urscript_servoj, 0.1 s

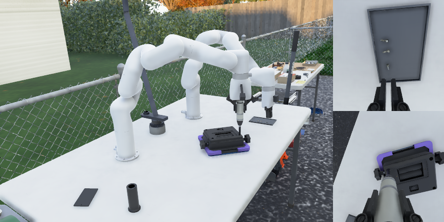R joints 23 24 20 87 -9 70 105, 520 38 223, 1 0 -100, -87 -49 -1, 34. L joints -15 16 2 127 2 32 164, 545 434 66, 8 -1 -100, 5 100 0, 8. Camera 1039 -1213 677, -59 74 -32, 80 60 -7
servoj([0.4053, 0.4252, 0.3428, 1.5214, -0.1552, 1.2154, 1.8344]) # right
rq_move(158) # right
servoj([-0.2595, 0.2860, 0.0400, 2.2164, 0.0266, 0.5560, 2.8577]) # left
rq_move(233) # left

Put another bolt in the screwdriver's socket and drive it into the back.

servoj([0.4037, 0.4281, 0.3425, 1.5360, -0.1540, 1.2024, 1.8345]) # right
rq_move(255) # right
rq_move(230) # left
